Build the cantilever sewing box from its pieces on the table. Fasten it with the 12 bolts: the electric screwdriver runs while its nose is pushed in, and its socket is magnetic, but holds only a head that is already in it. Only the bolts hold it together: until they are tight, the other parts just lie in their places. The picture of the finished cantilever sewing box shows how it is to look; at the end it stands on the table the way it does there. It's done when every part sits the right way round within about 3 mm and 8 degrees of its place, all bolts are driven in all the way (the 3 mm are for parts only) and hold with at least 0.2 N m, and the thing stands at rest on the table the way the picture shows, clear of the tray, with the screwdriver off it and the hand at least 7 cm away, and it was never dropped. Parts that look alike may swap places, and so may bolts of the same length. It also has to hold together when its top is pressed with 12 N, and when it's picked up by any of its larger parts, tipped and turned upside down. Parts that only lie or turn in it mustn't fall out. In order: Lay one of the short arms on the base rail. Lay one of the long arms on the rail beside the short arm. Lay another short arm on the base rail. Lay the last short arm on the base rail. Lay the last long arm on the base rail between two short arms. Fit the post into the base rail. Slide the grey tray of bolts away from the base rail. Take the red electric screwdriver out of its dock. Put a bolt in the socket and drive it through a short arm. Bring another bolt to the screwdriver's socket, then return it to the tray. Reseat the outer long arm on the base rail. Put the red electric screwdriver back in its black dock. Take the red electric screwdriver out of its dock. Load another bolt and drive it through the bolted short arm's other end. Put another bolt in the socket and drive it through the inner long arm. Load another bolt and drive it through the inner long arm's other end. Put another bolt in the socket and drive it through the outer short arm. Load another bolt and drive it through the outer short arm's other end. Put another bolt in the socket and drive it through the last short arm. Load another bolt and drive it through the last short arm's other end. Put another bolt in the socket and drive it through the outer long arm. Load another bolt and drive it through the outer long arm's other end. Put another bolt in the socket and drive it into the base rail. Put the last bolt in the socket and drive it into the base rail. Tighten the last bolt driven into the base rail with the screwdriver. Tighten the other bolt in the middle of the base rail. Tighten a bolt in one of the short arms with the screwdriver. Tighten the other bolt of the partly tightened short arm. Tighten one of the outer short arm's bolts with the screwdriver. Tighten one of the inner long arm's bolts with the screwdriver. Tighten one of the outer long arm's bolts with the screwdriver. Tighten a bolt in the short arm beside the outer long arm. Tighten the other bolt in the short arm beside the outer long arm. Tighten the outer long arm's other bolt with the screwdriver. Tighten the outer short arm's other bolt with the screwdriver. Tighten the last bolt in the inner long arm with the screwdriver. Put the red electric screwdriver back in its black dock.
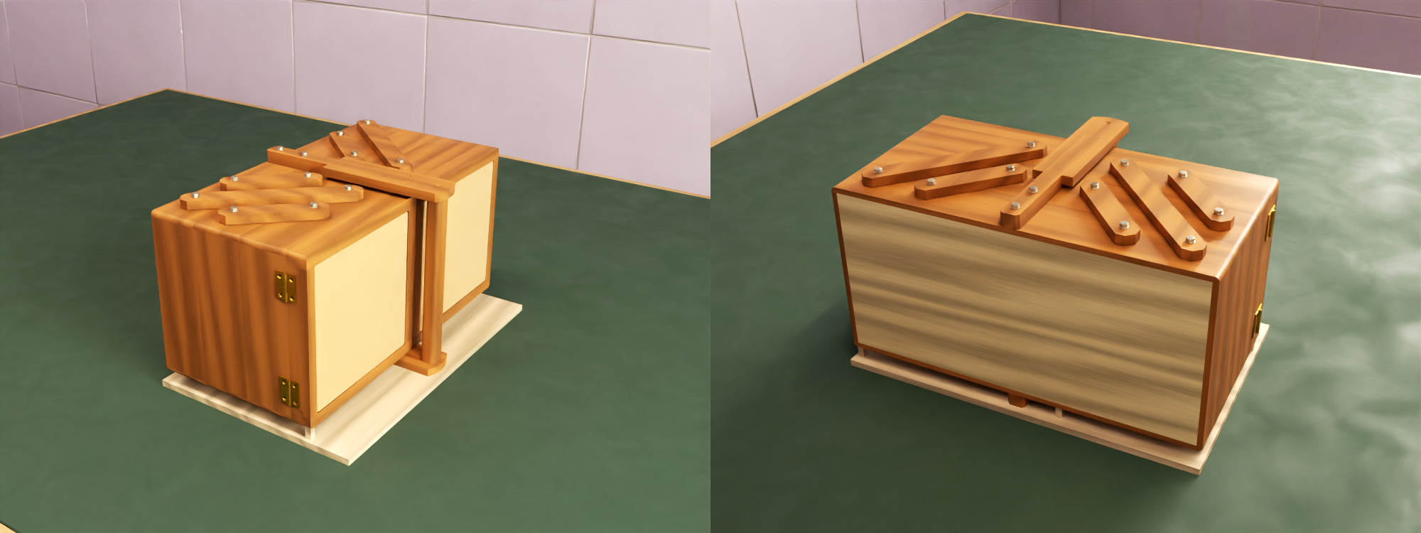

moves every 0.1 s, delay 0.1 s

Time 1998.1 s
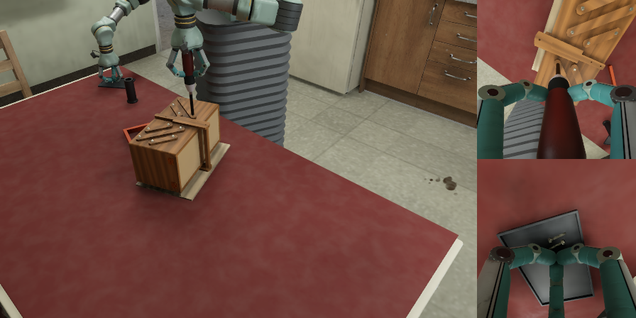C538 R350708673499600501584500555002t500491631i508504631m492504631e387621726 L461630522501600498414499449025t500522631i518491631m483491631e530585524

R500484499499498500500t500498500i502502500m498502500 L502501502
R500477501499496500500t500498501i502502501m497502501
R501477502498490500500i502502501
R502480502498484500500i502501501m498501501 L501502501
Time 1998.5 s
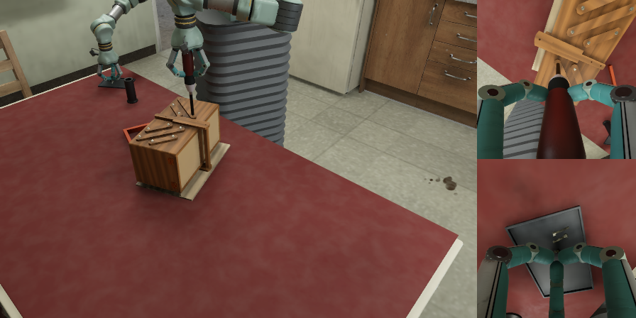C538 R350704672499600500582501557008t500488631i510506631m490506631e386619726 L461630522500600498414499449025t500523631i518491631m483491631e530585524

R502485502498478500500t500499501 L501502501
R502487501498475500500t500499501
R502489501498474500500
R502489502497474501500
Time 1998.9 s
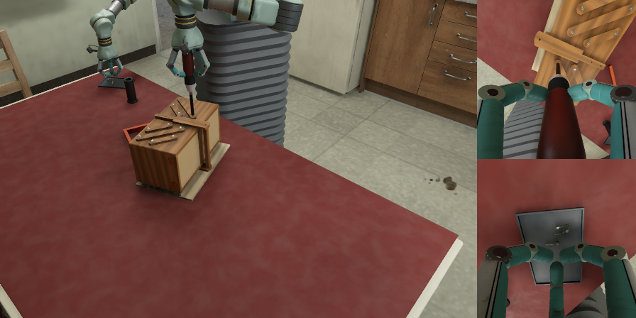C538 R350700672499600498569502573011t500487632i511507632m489507632e386615729 L461630522500600498414499449025t500522631i518491631m483491631e530585524

R502489502497474501500 L501502501
R503489503497474501500
R503489502497474501500
R503489502497474501500
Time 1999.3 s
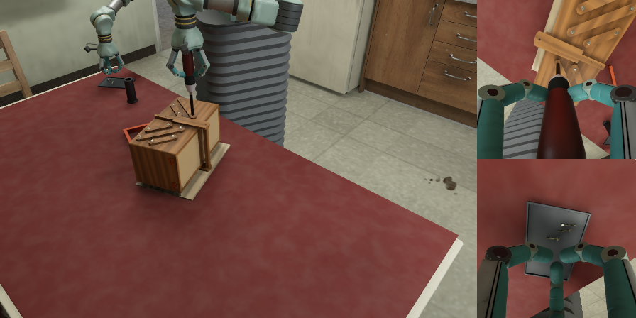C538 R351697672500600495547505588011t500486632i511507632m489507632e385613731 L461630522500600498414499449025t500522631i518491631m483491631e530585524

R502489502497474501500 Lm515509489
R502489502497474502500
R503489502497474502500 L501500501
R503490502497475502500 L501499501
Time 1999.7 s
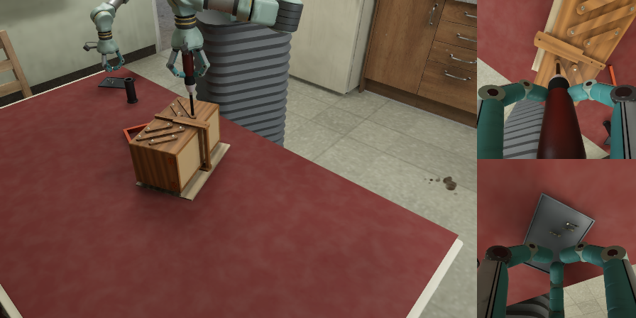C538 R352693672500600492518508598011t500486632i511507632m489507632e385610734 L461630522500600498414499449025t500523631i518491631m483492631e530585524

R503490502498478502500 L501497501
R503492502498482501500 L501496501
R502494501499487501500
hold
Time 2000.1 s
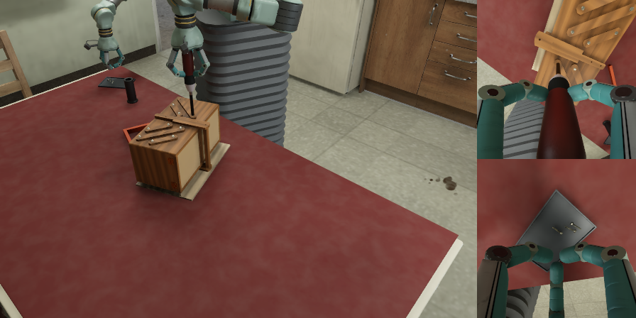C538 R352691673500599490499510599011t500486632i511507632m489507632e385608736 L461629522501600498414499449025t500523631i518491631m483492631e530585524

hold
hold
hold
hold
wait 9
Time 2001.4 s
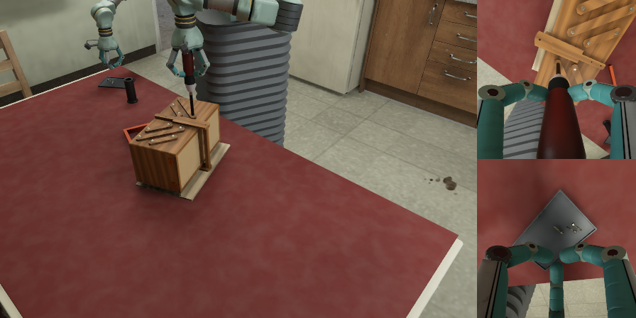C538 R352691672500599490494510599011t500486632i511507632m489507632e385608736 L461629522501600498414500449025t500523631i518491631m483492631e530585524

hold
hold
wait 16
R500502500500501500500 L501497502
R499510496500504500500 L501495502
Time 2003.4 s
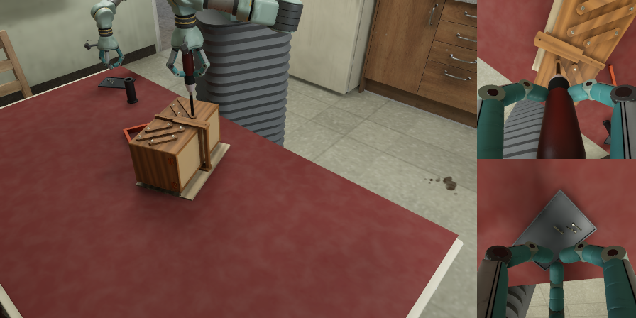C538 R352691672500599490494510599011t500486632i511507632m489507632e385608736 L461629522501600498414500449025t500523631i518491631m483492631e530585524

R497521490500508500500 L501492502
R494533485500511500500 L501486501
R493538484499512500500 L501480501i481513483
R494535488499509500500 L501479501
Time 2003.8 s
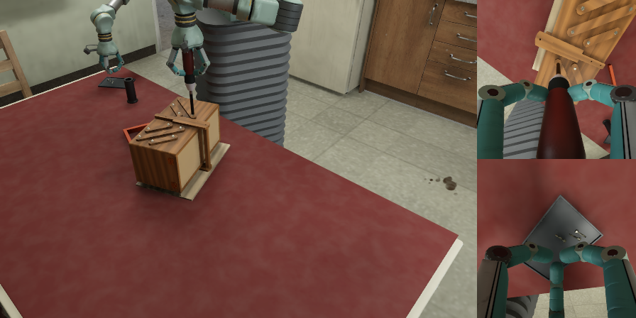C538 R351697669500599490501510599011t500486632i511507632m489507632e385611733 L461628522500600498414500449025t500523632i518491631m483492631e530585524

R497529493 L501481501
R499522498500503501500
R500517500
R500513501 L501495502
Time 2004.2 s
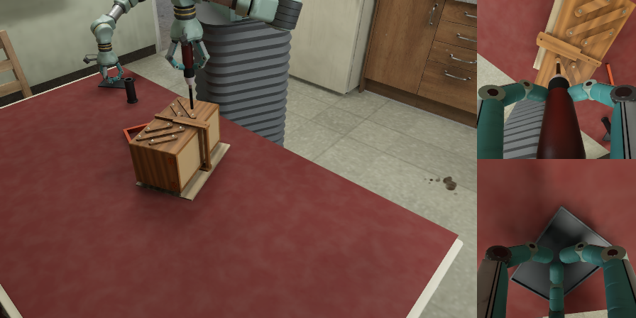C538 R349707667499599489508511599011t500486632i511507632m489507632e386618727 L461623521500600498414499449025t500523632i518491631m483492631e530583524

R501510502t500501500i499500500m500499500
R501506502t500503499i497498498m503498498
R501504502t500505498i495497497m505497497
R501504502t500505497i494497497m506497497
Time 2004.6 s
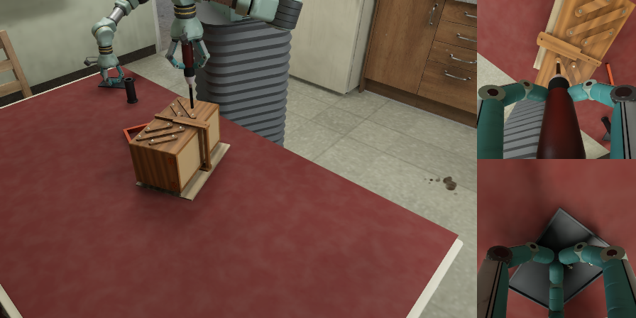C538 R349709667498599490508510599007t500488632i510505631m490505630e386620726 L461623521500600498414499449025t500523632i518491631m483492631e529583524

Ri495497498
Rt500501500i498499500m502499500
Rt500500501i499500501m502500501
Ri499500501
R500499501
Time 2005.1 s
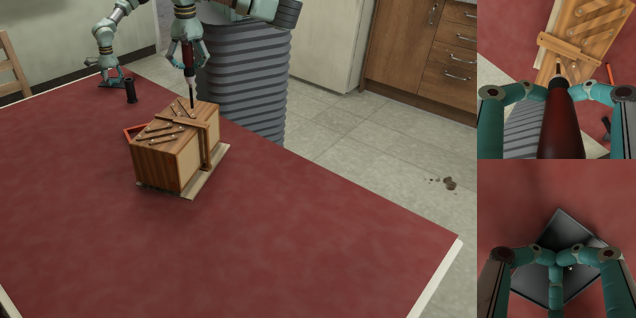C538 R349709667498599490508510599001t500491631i507504629m492503629e386620726 L461623521500600498414499449025t500523632i518491631m483492631e529583524

Rt500501500i498499500
hold
Rm502499500
Rm503499500 Lm516508489
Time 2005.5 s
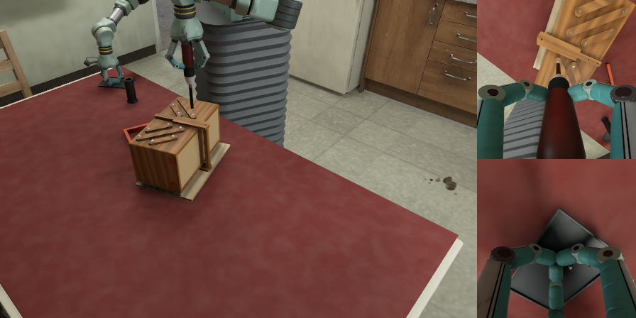C538 R349709667498599490508510599001t500491631i507504630m492504630e386620725 L461623521500600498414500449025t500523632i518491631m483492631e529583524

R501497502
R501500501t500499502i502502503m499502503
Rt500499501m498502503
Rt500499501i502502503m498503503
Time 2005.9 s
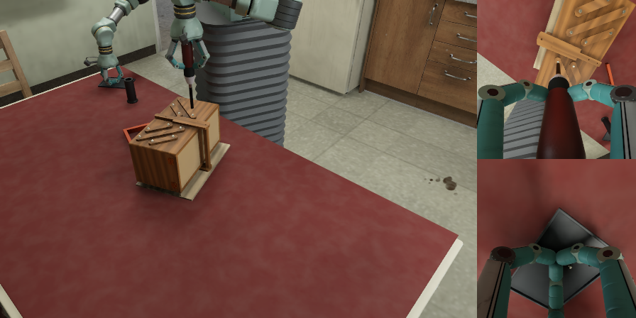C538 R349709667498599490508510599001t500491632i507504631m493504631e386620726 L461623521500600498414500449025t500523632i518491631m483491631e529583524

R501503502m497502503 L500498502
R502504502i503502503m497502503
R502505502m497502503
L500498502
R502506503i504502503m496503503 L500498502
Rt500503500i503501503m500500503
Rt500505500i502501502m503499502
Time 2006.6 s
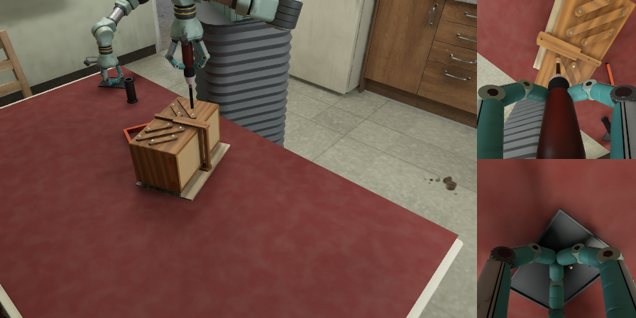C538 R349709667498599490508511599002t500490632i507505631m493504631e386620725 L461623521500600498414499449025t500523632i518491631m483491631e529583524

R502506502i501500501
Rt500500499i499500500m499500500
R501507502t500501498i496498498m502498498
R501506503t500502498
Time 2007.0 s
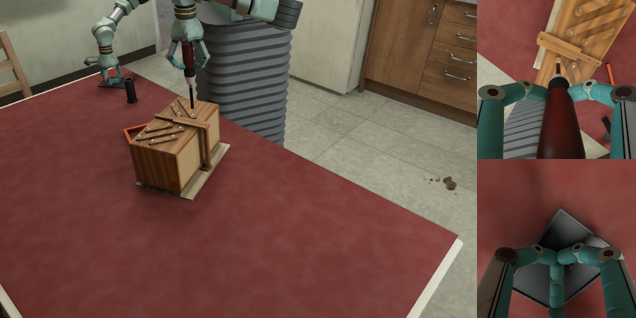C538 R349709667498599490508511599000t500493633i508505632m494504632e386620725 L461623522500600498414499449025t500523632i518491631m483491631e529583524

R502504502
R502500502
R502496502
R501490502
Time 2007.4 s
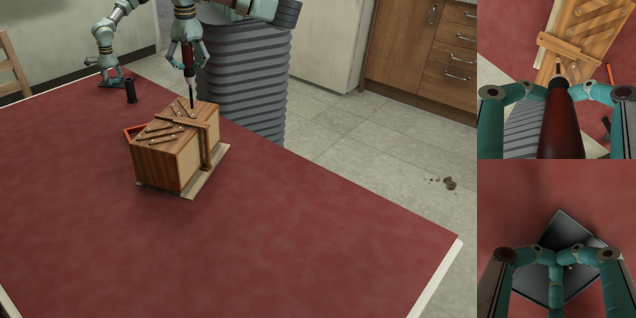C538 R349709667498599490508510599000t500493632i507504631m493503631e386620725 L461623522500600498414500449025t500523632i518491631m483491631e529583524

R501485502
R501480501m504498498
R501498501i496498498
Rt500503498
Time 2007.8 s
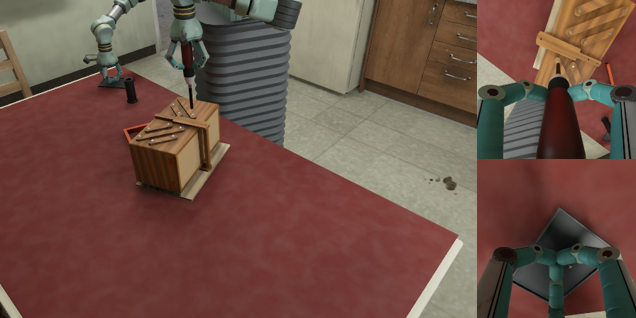C538 R349705667498599490508510599000t500493632i507504632m493504632e386618727 L461623522500600498414500449025t500523632i518491631m483491631e529583524

R501508502
hold
hold
hold
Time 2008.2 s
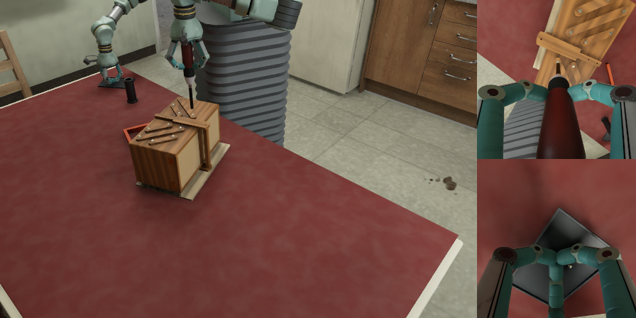C538 R349707667499599490508510599000t500493632i507504632m493503632e386619726 L461623522501600498414500449025t500523632i518491631m483491631e529583524

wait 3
R501497501 Lm515509489
R501489501
R502480501
R502480501
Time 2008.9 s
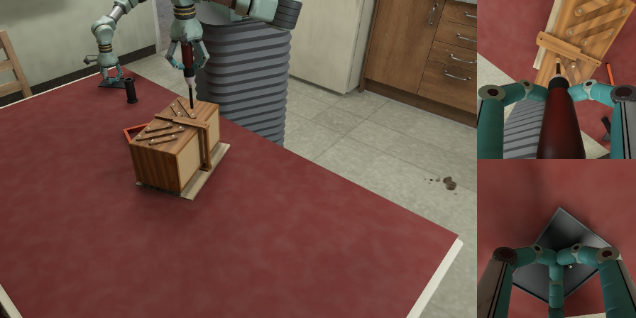C538 R349706667499599490508510599000t500493632i507504632m493503632e386619726 L461623522500600498414500449025t500523632i518491631m483492631e529583524

L501497502
hold
hold
hold
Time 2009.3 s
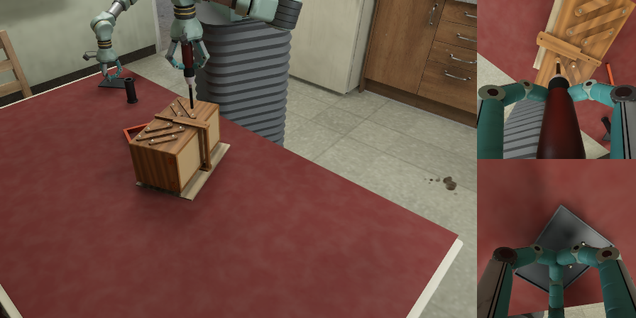C538 R350702667498599490508510599000t500493632i507504632m493503632e386616728 L461623522500600498414500449025t500523632i518491631m483492631e529583524

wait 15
R500498501 L500497503
R501491501 L493494508499500500500
R502484500 L484492516498500500500
R506478495499504497500 L470491527496499500500
R510477490498509493500 L458492537495499500500
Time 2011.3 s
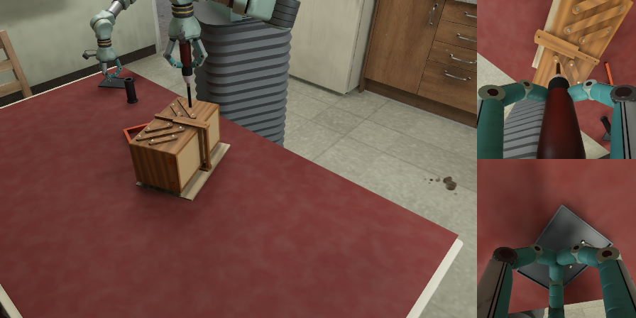C538 R350700667498599490508510599000t500493632i507504632m493503632e385615728 L459622524501600497414499449025t500523632i518491631m483492631e528582524

R516479483497514489500 L452494545495499501500
R520482478496518487500 L450496549496500501500
R523482474496520485500 L451498552497500501500
R525483473496522484500 L453500553498500501500
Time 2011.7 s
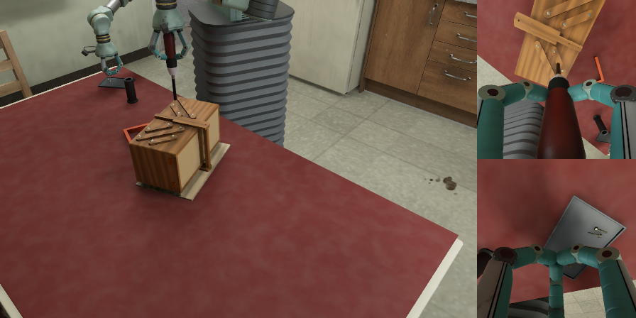C538 R354694661507599486523512597000t500493632i507504632m493503632e385613727 L445621536500600492415496448025t500523632i518491631m483492631e514576523

R525483472497522483500 L454501555
R525484472498522483500 L455503556
R525484472498521483500 L457504558
R524485472498521483500 L459505559501500501500
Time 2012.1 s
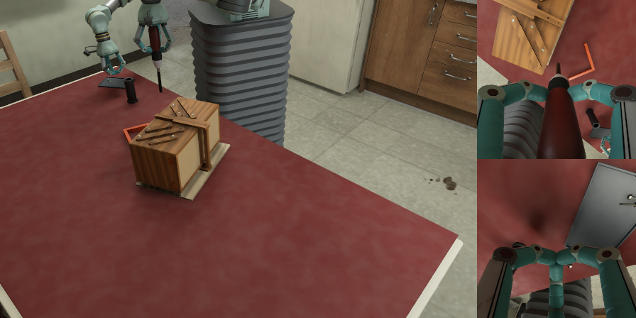C538 R361690652519596480546509588000t500493632i507504632m493503632e384613724 L431622552500600491415495448025t500523632i518491631m483492631e496572526

R524485472499521482500 L462506561502500501500e440498520
R524485471499521482500 L464506562503500501500
R524484471500521482500 L466506564504501500500t500485490
R524484471500520482500 L468506564505501500500
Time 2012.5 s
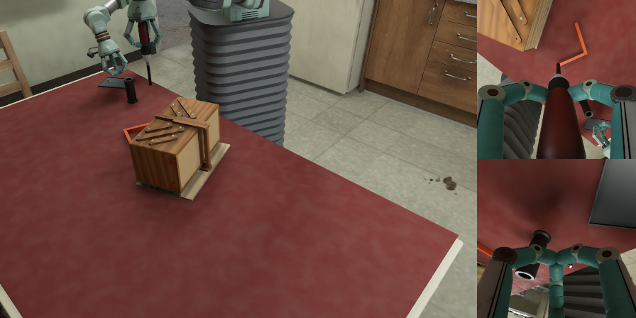C538 R368686643531591473565500576000t500493632i507504632m493503632e384615720 L419625569500600492415496448025t500523632i518491631m483492631e478571531

R525485471501520481500 L472508559505500500500
R525486472501519480500 L476511551505500500500
R525488472502519480500 L484512536
R524489472502519480500 L491512521
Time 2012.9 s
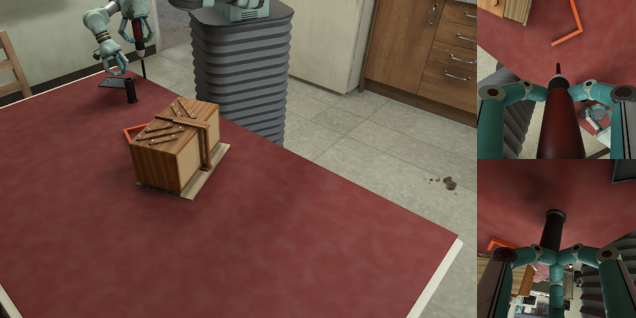C538 R375681634542584466578486561000t500493632i507504632m493503632e385618715 L411628587500600497415499448025t500522632i518491631m483492631e463573539

R524491472503518480500 L497509510501500500500
R524492472503518480500
R523492472504518480500 L501501501
R524491472504517479500
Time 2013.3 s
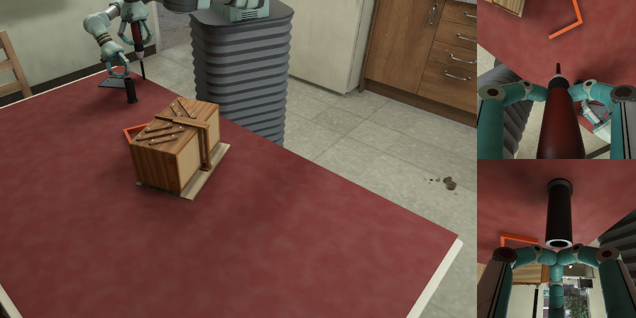C538 R383678624552574458583465543000t500493632i507504632m493503632e386622710 L409631590501600498415500448025t500522632i518491631m483492631e458576542

R523492473504517479500
R523492472504516478500
R523493473505516478500
R523492472505516478500
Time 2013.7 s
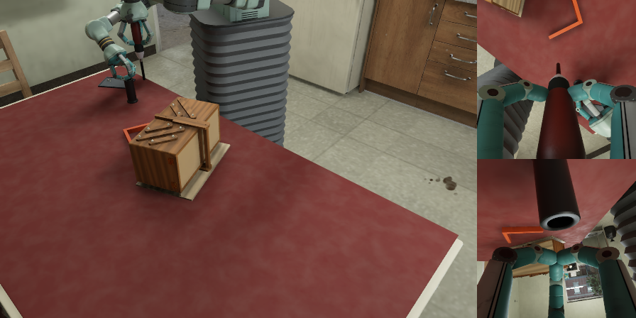C538 R389677617559565452580448529000t500493632i507504632m493503632e388626707 L409631590501600498415500448025t500522632i518491631m483492631e458576542

R522492473505515478500
R522491474505514477500
R521492474506514477500
R521493474506513477500
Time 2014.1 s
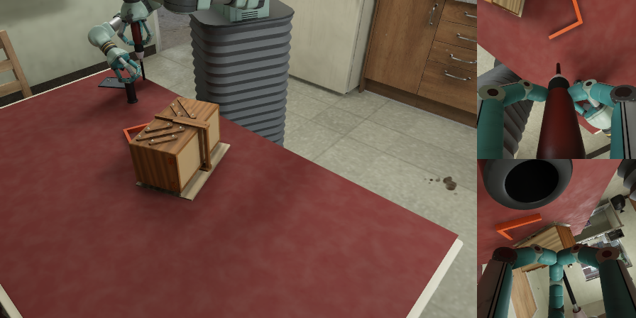C538 R395674608565553446569429514000t500493632i507504632m493503632e390631702 L409631590501600498415500448025t500522632i518491631m483492631e458576542

R520494473506513477500
R520497473506513476500
R520501473506512476500
R520506474507511476500
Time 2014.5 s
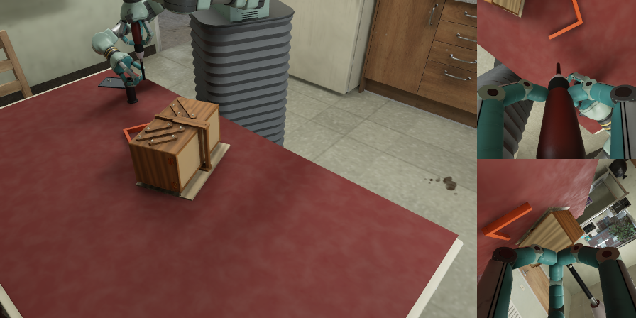C538 R401673599569540439551414501000t500493632i507504632m493503632e394635697 L409631590501600498415500448025t500522632i518491631m483492631e458576542

R519510474506511476500
R518511475506510476500
R516511478506509478500
R513508483505507482500
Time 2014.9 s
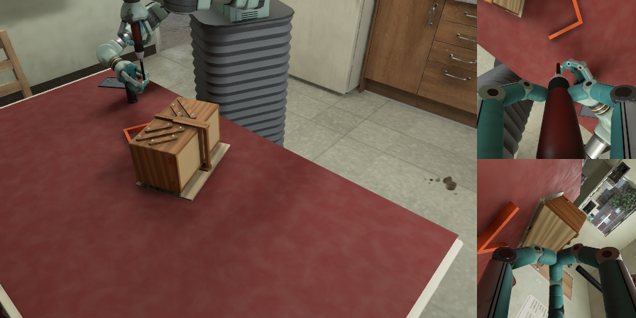C538 R406676591570527434528404491000t500493632i507504632m493503632e399641690 L409631590501600498415500448025t500522632i518491631m483492631e458576542

R509505489
R505501495501503494500
hold
R502499501500501499500
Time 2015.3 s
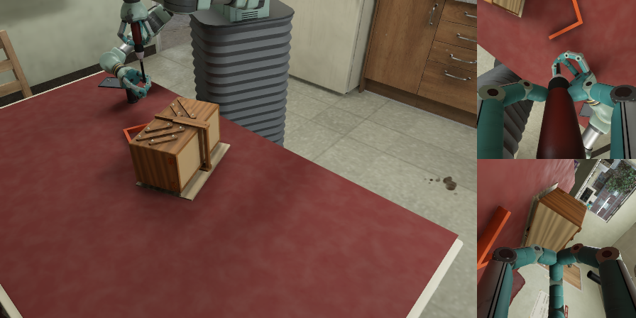C538 R408677587570520431515402487000t500493632i507504632m493503632e403645685 L409631590501600498415500448025t500522632i518491631m483492631e458576542

hold
hold
hold
hold
hold
hold
hold
hold
hold
hold
hold
hold
hold
hold
hold
hold
hold
hold
hold
hold
hold
hold
hold
hold
hold
hold
hold
hold
hold
hold
hold
hold
hold
hold
hold
hold
hold
hold
hold
hold
hold
hold
hold
hold
hold
hold
hold
hold
hold
hold
hold
hold
hold
hold
hold
hold
hold
hold
hold
hold
Lm515508489
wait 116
L501501500
L501504498500501500500
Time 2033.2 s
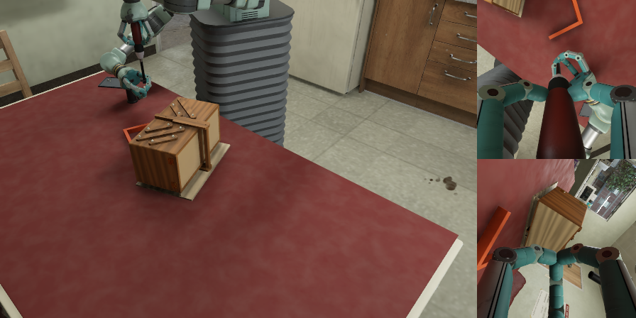C538 R408677587569520431514402486000t500493632i507504632m493503632e404645685 L409631590501600498415500448025t500522632i518491631m483492631e458576542

L500507495
L500508493500502500500
L499507494
L500506496
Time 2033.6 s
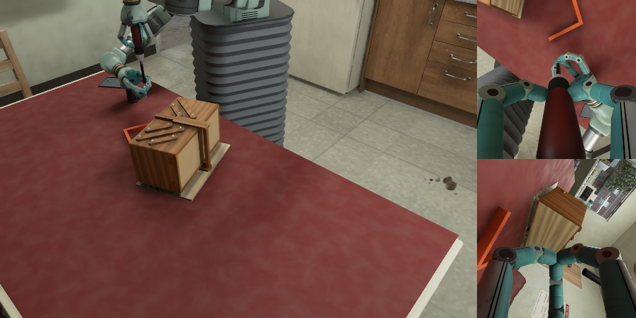C538 R408677587569520431514402486000t500493632i507504632m493503632e404645685 L409633589501600499414500449025t500522632i518491631m483492631e459578541

L501504499
L501502501
hold
L501499502
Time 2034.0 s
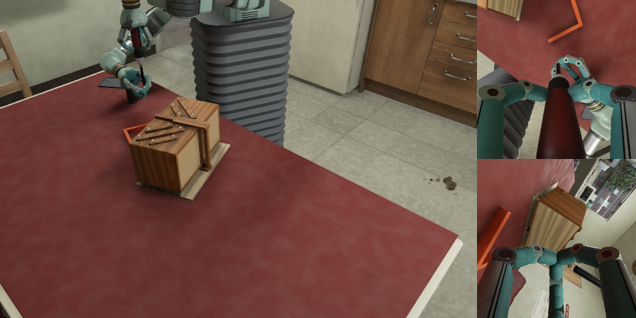C538 R408677586569520431514402486000t500493632i507504632m493503632e404645685 L409636587501600499414500450025t500522632i518491631m483492631e460579540

hold
hold
L501498501
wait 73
L501498501
L501499501
hold
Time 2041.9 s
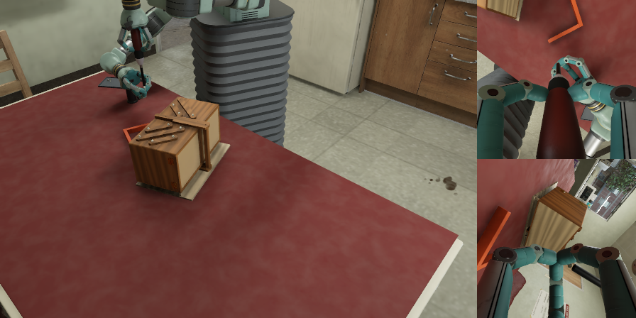C538 R408677587569520431514402486000t500493632i507504632m493503632e404645685 L409636587501600499414500450025t500522632i518491631m483492631e460579540

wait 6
L501498501
hold
hold
L501498502
hold
hold
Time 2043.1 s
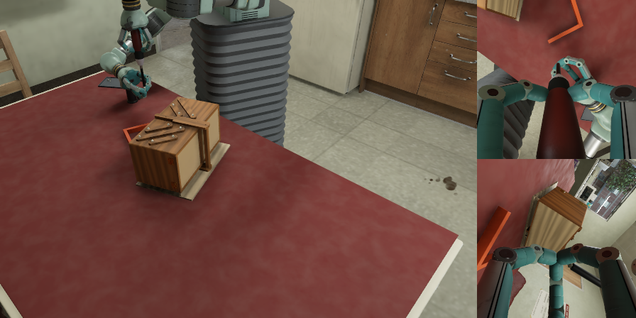C538 R408677587569520431514402486000t500493632i507504632m493503632e404645685 L409637587501600499414500450025t500522632i518491631m483492631e460579540

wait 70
L501498501
hold
L501499501
hold
hold
L501499502
L500499502
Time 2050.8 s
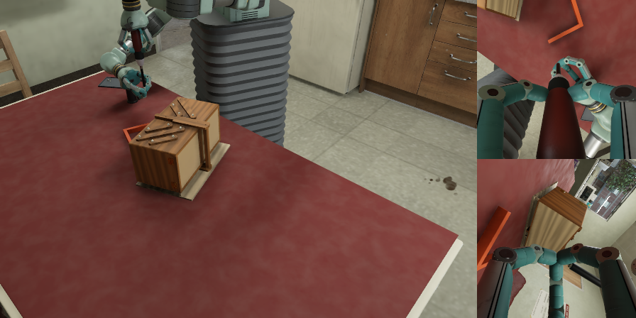C538 R408677587569520431514402486000t500493632i507504632m493503632e404645685 L409637587501600499414500450025t500522632i518491631m483492631e460580540

L500500502
hold
Lm515509489
hold
